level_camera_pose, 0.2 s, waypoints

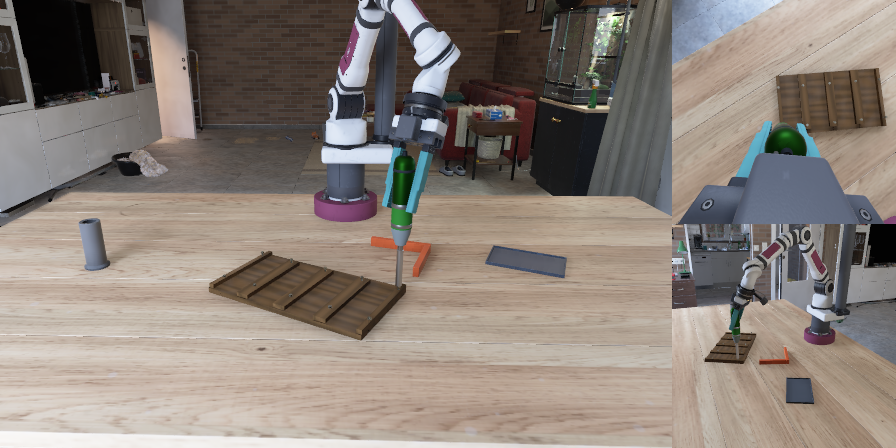R 104 233 743, -24 93 -27, -76 0 65, 35. Camera 410, 0 34 94, 100 0 0
R526558436476593473424500565035

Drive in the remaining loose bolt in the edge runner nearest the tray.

R526559436476593472424500565026
